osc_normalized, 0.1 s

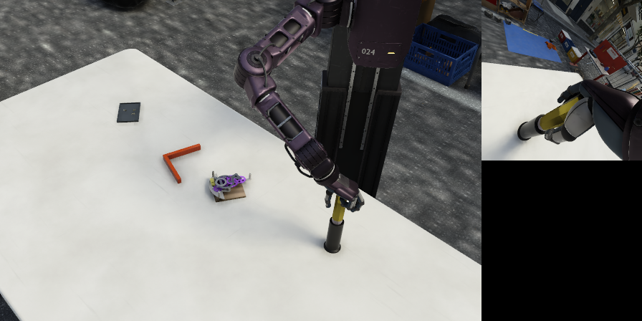R 488 -81 166, 0 0 -100, 1 100 0, 50, tips 12 5 104, 20 67 105, 5 67 105, -8 34 56, -17 33 50. Base. Camera 1461 -237 1164, -74 -8 -66, -12 99 1

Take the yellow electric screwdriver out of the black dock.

[0.000, 0.000, 0.000, 0.000, 0.000, 0.000, -0.11, 0.000, 0.000, 0.000, 0.000, -0.010, 0.000, 0.000, -0.010, 0.000, 0.000, 0.000, 0.000, 0.000, 0.000, 0.000, 0.000, 0.000, 0.000]
